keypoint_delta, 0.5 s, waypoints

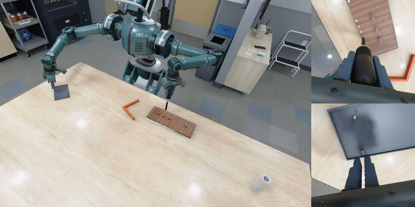R -658 817 905, -16 98 -8, 46 0 -89, 7. L 140 672 747, 0 100 0, -88 0 -47, 33. Base. Camera 1612, 6 71 70, 100 -9 0

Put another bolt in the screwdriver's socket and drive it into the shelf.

R500515500498500503503500495 L500506500529499515472499485 B500500500
